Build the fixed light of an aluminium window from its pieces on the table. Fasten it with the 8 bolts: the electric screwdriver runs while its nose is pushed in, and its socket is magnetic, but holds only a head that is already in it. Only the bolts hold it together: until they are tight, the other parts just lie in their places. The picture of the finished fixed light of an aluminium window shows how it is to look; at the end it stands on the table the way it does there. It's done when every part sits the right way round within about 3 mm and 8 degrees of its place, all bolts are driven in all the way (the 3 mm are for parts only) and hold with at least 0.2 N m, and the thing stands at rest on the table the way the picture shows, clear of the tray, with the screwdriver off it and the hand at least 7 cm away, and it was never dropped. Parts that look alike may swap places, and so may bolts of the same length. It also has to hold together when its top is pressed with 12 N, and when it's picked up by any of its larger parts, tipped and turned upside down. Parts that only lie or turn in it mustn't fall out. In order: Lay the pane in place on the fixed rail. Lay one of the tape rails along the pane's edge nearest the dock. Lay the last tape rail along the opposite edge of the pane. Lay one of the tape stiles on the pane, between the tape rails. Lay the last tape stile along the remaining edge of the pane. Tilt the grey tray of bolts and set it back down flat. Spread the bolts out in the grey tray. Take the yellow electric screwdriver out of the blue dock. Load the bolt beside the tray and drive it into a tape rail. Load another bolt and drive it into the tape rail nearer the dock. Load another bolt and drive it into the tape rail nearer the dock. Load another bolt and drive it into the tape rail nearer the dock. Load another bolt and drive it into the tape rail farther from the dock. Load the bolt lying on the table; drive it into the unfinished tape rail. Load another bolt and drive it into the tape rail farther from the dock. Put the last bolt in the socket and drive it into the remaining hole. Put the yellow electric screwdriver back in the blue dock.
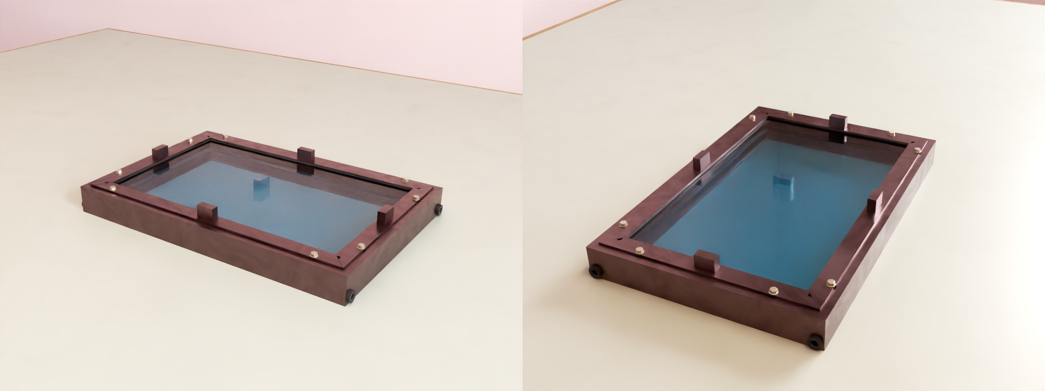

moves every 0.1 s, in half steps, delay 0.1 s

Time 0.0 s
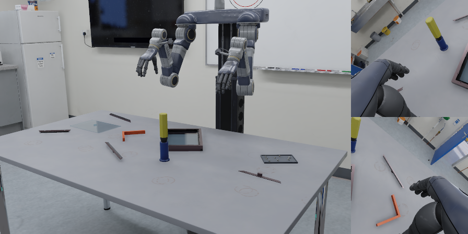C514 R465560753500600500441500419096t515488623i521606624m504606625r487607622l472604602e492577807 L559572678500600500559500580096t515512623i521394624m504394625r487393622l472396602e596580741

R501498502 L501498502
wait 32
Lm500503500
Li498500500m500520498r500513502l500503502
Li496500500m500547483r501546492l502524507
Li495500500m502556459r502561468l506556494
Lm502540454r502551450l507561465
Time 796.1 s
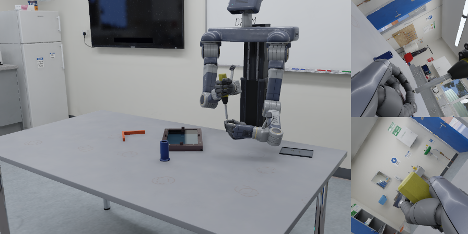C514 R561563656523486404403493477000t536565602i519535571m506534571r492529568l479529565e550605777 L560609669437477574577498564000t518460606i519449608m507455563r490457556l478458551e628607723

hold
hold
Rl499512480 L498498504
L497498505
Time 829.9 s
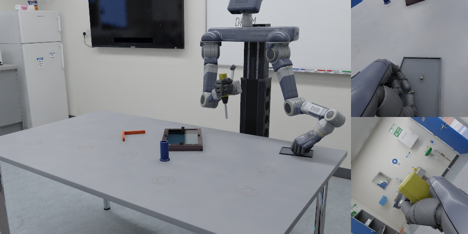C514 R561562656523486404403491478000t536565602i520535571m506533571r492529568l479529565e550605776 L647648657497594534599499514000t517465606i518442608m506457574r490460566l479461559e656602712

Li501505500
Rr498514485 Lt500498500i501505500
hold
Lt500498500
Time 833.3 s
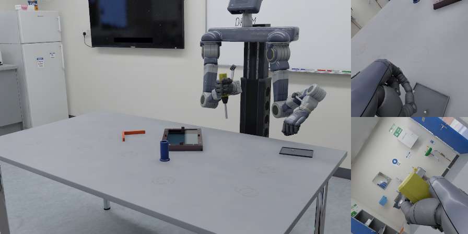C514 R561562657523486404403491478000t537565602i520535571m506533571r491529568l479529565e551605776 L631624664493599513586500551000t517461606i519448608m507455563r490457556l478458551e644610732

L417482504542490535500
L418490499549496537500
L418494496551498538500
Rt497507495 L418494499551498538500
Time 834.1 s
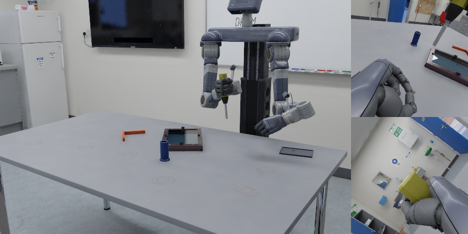C514 R561562656523486404403491478000t536566601i520535571m506533571r491529568l479529565e551605776 L595619665449555566581503559000t517461606i519448608m507455563r490457556l478458551e642608721

L414498504549496540500
Rl499512480 L416500503548496538500
L416500503548496535500
Rt497506497 L420498507544496534500
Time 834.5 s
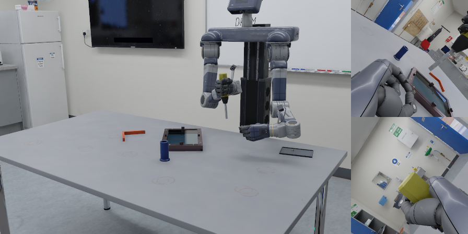C514 R561562656523486404403492478000t536566601i519535571m505533571r491529568l479529565e551605776 L576617666438510578579503562000t517461606i519448608m507455563r490457556l478458551e637607718

Rr498514484 L437490512533496527500
L456484516521496516500
L473480518
L487480516501498502500
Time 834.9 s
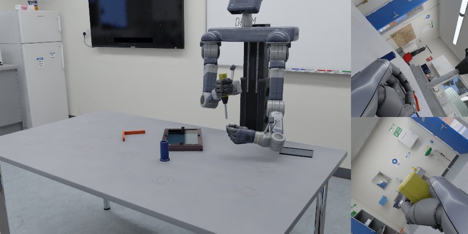C514 R561563656523486404403492478000t536565602i519535571m505533571r491529568l479529565e551605776 L562614667438477575577501564000t517461606i519449608m507455563r490457556l478458551e632606718

L495486510t501495498
Rt498507496 L500494506500500500500
Ri502510483 L500498503
L500498503
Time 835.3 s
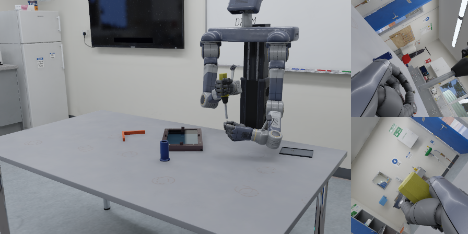C514 R561562656523486404403491478000t536565602i519535571m505533571r491529568l479529565e551605776 L560611669438476575577501564000t518461606i519448608m507455563r490457556l478458551e632607720

hold
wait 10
Rr499514485
L501496502t501492495i502508494m500500501r500500501
L503494500497500500500t502486491i503513490l500501501
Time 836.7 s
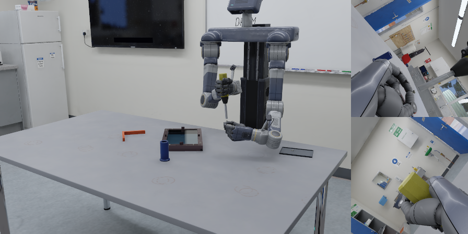C514 R561562656523486404403491478000t536565602i520535571m505533571r491529568l479529565e551605776 L560611669438476575577501564000t518461606i519448608m507455563r490457556l478458551e632607720

L503490500t502484490i503515489
L503490503t502483490r500500499l501500500
L503492503m500500499l500499499
L500492503t502484489i503516488
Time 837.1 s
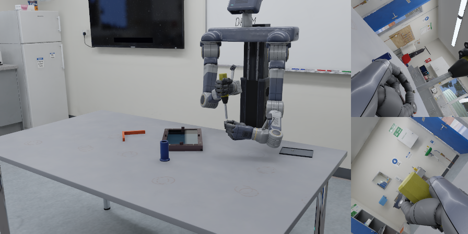C514 R561562656523486404403491478000t536565602i520535571m505533571r491529568l479529565e551605776 L560609669438477575577502564000t518460606i519448608m507455564r490457557l478459552e632607720

L497492503
L497494505
L497494505
L497496505
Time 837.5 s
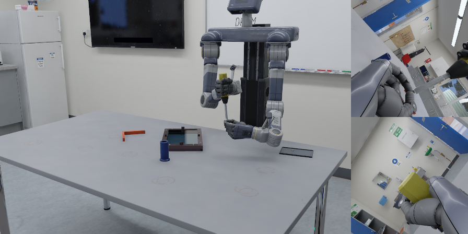C514 R561562656523486404403491478000t536565602i520535571m505533571r491529568l479529565e551605776 L560608669438477575577502564000t518460607i519448608m507455563r490457556l478458551e632607721

L497494505
Rl498511481
L497496505499500498500
Ri502510484 L497496505497500497500
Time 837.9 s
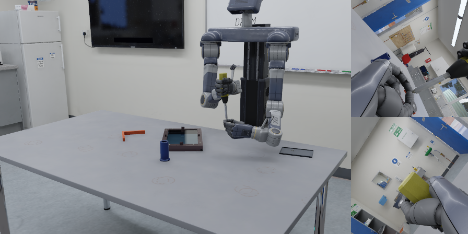C514 R561562656523486404403491478000t536565602i520535571m506533571r492529568l479529565e551605776 L560608669438477575577502564000t517460607i519448608m507455563r490457556l478458551e632607721

Rr498514485 L498496504496500495500
L501498502495500491500
Rt498507495 L503496500493500488500
L504496502491500486500e512500495
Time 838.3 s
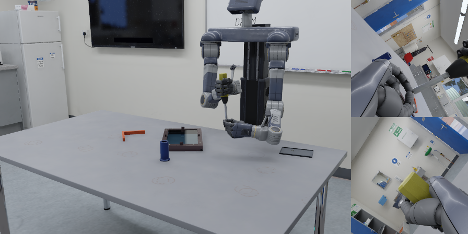C514 R561562656523486404403491478000t536565602i520535571m506534571r491529568l479529565e551605776 L559608670437481576577500564000t517460607i519448608m507455563r490457556l478458551e632607721

Rl499512480 L504496502491500486500
L503496500493500488500
hold
hold
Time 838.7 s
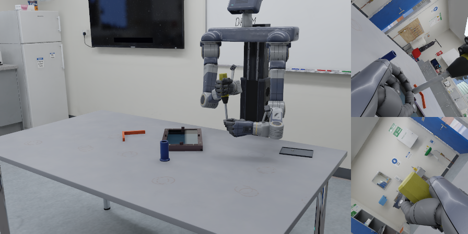C514 R561562656523486404403492478000t537566601i520535571m506533571r491529568l479529565e551605776 L560608669436492576577497564000t517460607i519448608m507455563r490457556l478458551e634608721

Rt498506497 L500496503500500503500
L500494506
Rr498514484 L500492506
L498488507
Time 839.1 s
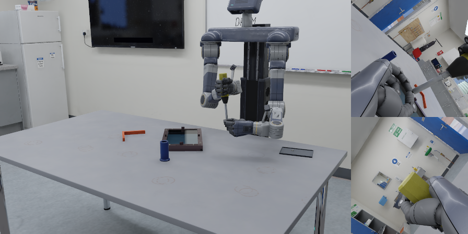C514 R561562656523486404403492478000t537565602i520535571m506533571r491529568l479529565e551605776 L560608669436492576577497564000t517460607i519448608m507455563r490457556l478458551e634608721

L497486505t503484489
L498488504501500502500
hold
L500494503501500502500
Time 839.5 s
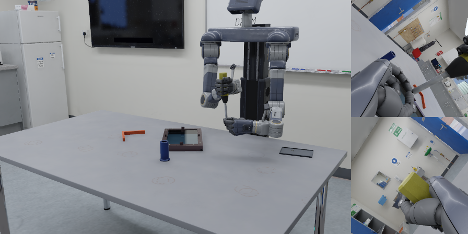C514 R561562656523487404403491478000t537565602i520535571m506533571r491529568l479529565e551605776 L560606670436491576577497564000t517460606i519448608m507455563r490457556l478458551e634608722

hold
hold
L500496503
L501500502
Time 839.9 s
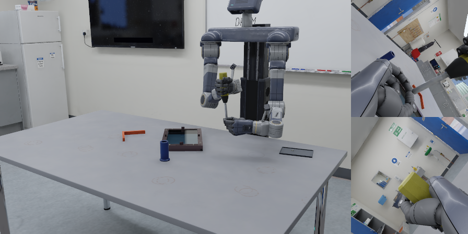C514 R561562656523487404403491478000t537565602i520535571m506533571r491529568l479529565e551605776 L560606670436490576577497564000t517460607i519448608m507455563r490457556l478458551e634608722

L501504502498500501500
L501506502500500503500
L501504502
hold
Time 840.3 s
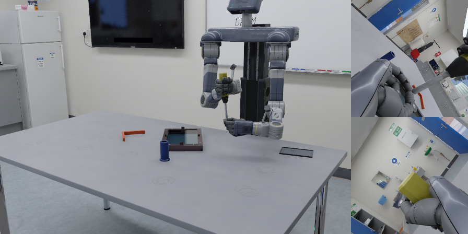C514 R561562656523486404403492478000t537565602i520535571m506533571r491529568l479529565e551605776 L560607669436489576577498564000t518460607i519448608m507455563r490457556l478458551e634608721

Rt497507496
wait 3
Li503515488
Rl498511481 L500498503t502488492i502512491
Rr498514485 Lt502491495i502509494
L500500500t501493496i501507495
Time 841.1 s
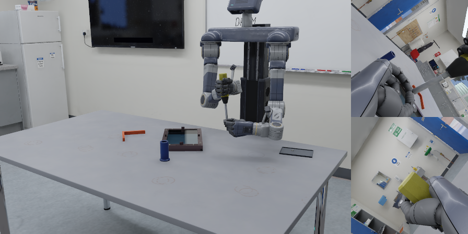C514 R561562656523486404403492478000t537565602i520535571m506533571r491529568l479529565e551605776 L560608669436489576577498564000t518460607i520448608m507455563r490457556l478458551e634608721

L500502500t501495497i501506496
L501506502t501496498i501505497
Rm499512487 L501510502t501497498i501504497
L504514502500496500500t500497498m500500501r500500501l501501501
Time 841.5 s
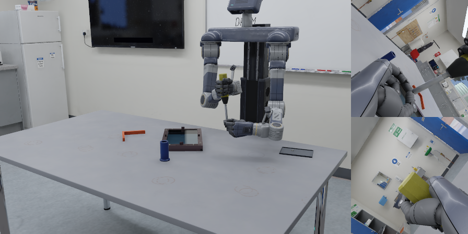C514 R561563656523485404403492478000t537565602i520535571m506533571r491529568l479529565e551605776 L560609669436489576577498564000t518461607i519448608m507455563r490457556l478458551e634607721

L504514502498490501500i501503498m500500502
Rl499512480 L504512502500480503500m500500503r500501502l501501502
L501508504500470506500r500501502l501501502
L501504507498464507500m500501502r500501502
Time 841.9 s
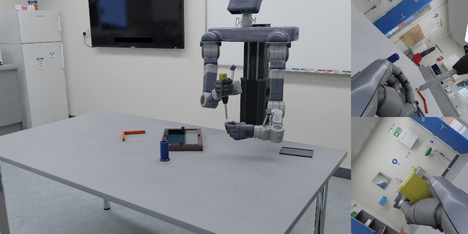C514 R561562656523486404403492478000t537565602i520535571m505534571r491529568l479529565e551605776 L561612668429488569570499572000t518460606i520450607m507455565r490458558l478459552e635609728

Rr499514485 L502502506498464507500m500501502r500501502l500500502
L501502504498468507500
Ri501510483m500512486 L500500503498472507500m500500502r500500501l500500501
L500498503498482504500r500500501
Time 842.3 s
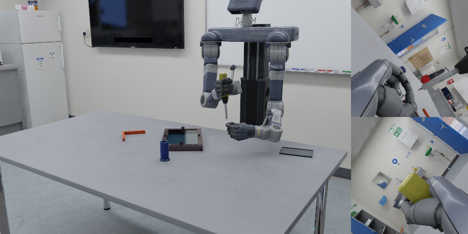C514 R561562656523486404403491478000t537565602i520535571m505534571r491529568l479529565e551605776 L560613668415486551551503586000t518460606i520450607m507456567r490459560l478459554e637611738

Ll501501501
Lt500498499
hold
hold
Lm500500501
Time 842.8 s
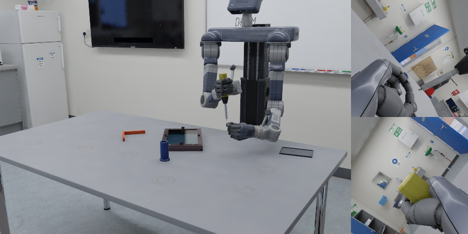C514 R561562656523486404403491478000t536565602i519535571m505533571r491529568l479529565e551605776 L560612668412484545544505589000t518460606i520450607m507456568r490459561l479460555e639611742

hold
hold
Ri502510483
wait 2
Lr500500501
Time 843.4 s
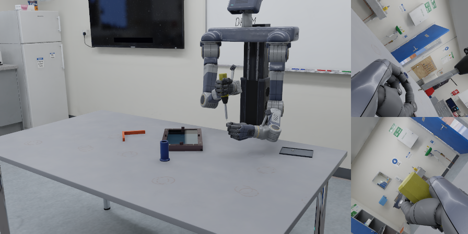C514 R561562656523486404403491478000t536565602i520535571m505533571r491529568l479529565e551605776 L560612668412484545544505589000t518460606i520450607m507456569r490459561l479460555e639611742

Rl498511480
hold
hold
Rr498514484
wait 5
Rl499512480
hold
Rr498514485
hold
hold
R498494507
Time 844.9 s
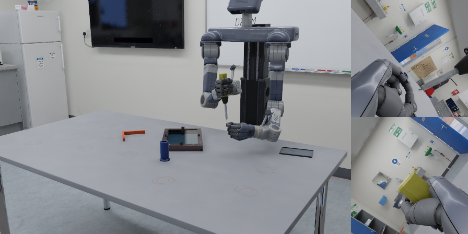C514 R561562656523486404403491478000t536565602i520535571m505533571r491529568l479529565e551605776 L560612668412484545544505589000t518460606i520450607m507456569r490459562l479460556e639611742

R494488515
R487490532500504500500 L504504502
R477504556498508501500 L511514501499502498500
R468516577497510503500 L507518515492506494500
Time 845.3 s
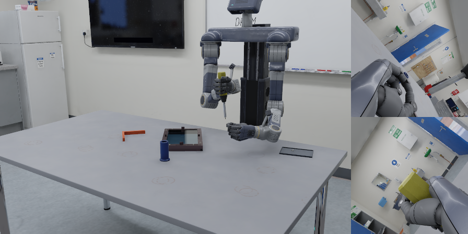C514 R559561661521485403402491480000t536565602i520535571m505533571r491529568l479529565e551606779 L561613668412484545545505589000t518460606i520450607m507456569r490459562l479460556e639611742

R465520589497510503500t497507495 L489512543480516486500
R465520592497510503500 L471508569472524479500
R464520591496512501500 L461508580468526475500
R465522589496512501500 L457508586466528472500
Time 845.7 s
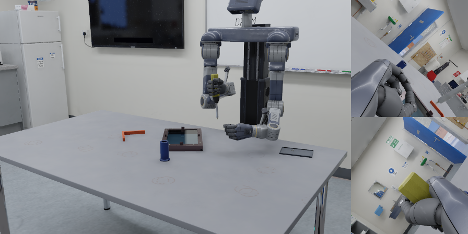C514 R551566680514483402401489488000t536566601i520535571m505533571r491529568l479529565e552611797 L558617678418503557557512581000t518460606i520450607m507456569r490459562l479460556e639611742

R465524589497512503500i502510484 L454508586466528472500
R465526589495512504500 L454510586466528472500
R464524591494512502500 L457510586466528472500
R462524592496512501500t498506497 L459508584466528472500
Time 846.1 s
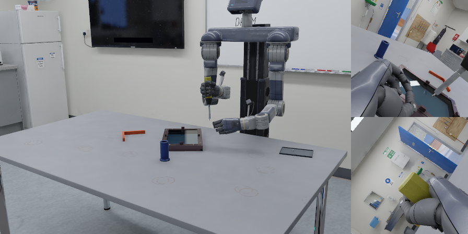C514 R543572699505480402401487497000t536566601i520535571m505533571r491529568l479529565e556610818 L548621697435535568576517563000t518460606i520450607m507456569r490459562l479460556e640611745

R463522589496512501500r499514485 L457508586467528473500
R463524586496510501500 L459508582468528475500
R466526586497510503500 L464506575469524476500
R465528589497512503500 L469504563473520481500
